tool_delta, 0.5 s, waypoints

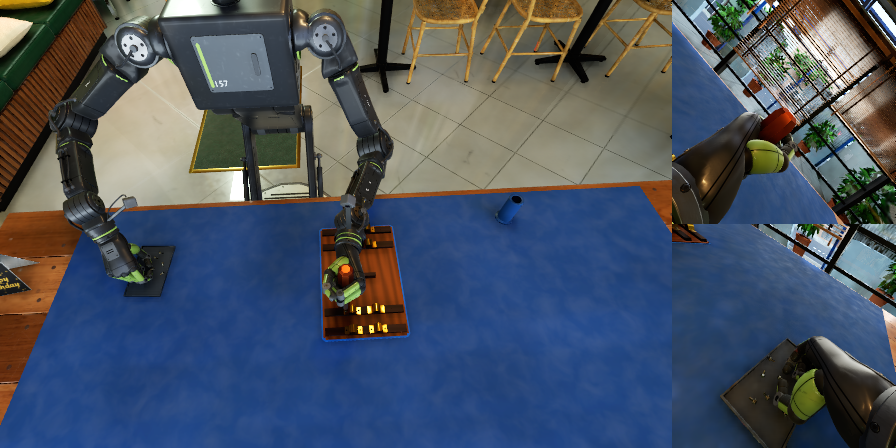R -521 821 377, 24 97 7, 31 0 -95, 2, tips 18 34 106, 18 59 108, 7 44 75, -10 40 66, -21 39 60. L -43 621 217, -70 -5 -71, -71 12 70, 0, tips 35 -64 102, 20 -38 68, 6 -36 68, -9 -32 64, -22 -30 62. Base. Camera 824, -2 85 53, 100 2 0

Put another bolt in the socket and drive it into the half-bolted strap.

R499500505500500501498t500502500i500498500m500500500r500500500l500500500 L500500500500499500500t500498499i501491489m500490491r498489489l499490484 B500500500
